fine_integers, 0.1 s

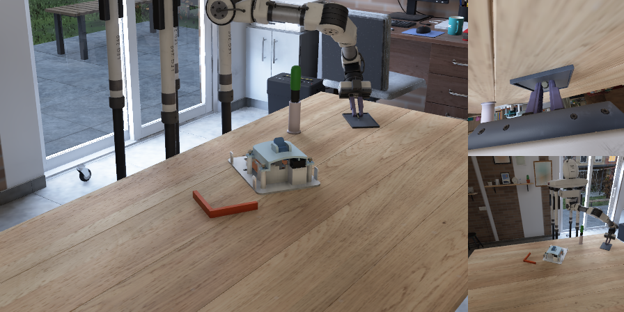R 602 303 18, 48 -57 -67, 77 64 0, 14. Base. Camera 1662 -1781 779, -57 73 -37, 79 61 0
60203,30323,1845,9912,21233,-4422,1352,0,0,0

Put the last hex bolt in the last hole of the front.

60201,30320,1846,9919,21252,-4415,40,18,-20,-3
